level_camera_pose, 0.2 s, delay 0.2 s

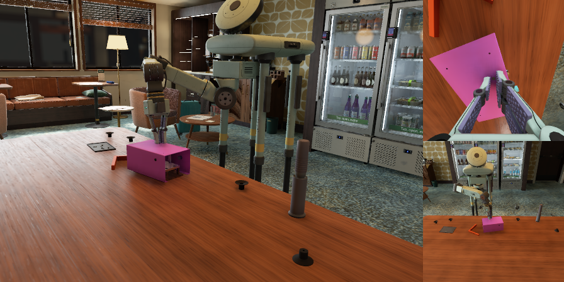R -189 296 1220, 10 99 -12, 86 -2 51, 11. Base. Camera 419, 1 24 97, 100 -2 0
R453574555510599488586498551011 B500500500

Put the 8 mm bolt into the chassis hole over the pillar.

R453574555511599489582498557011
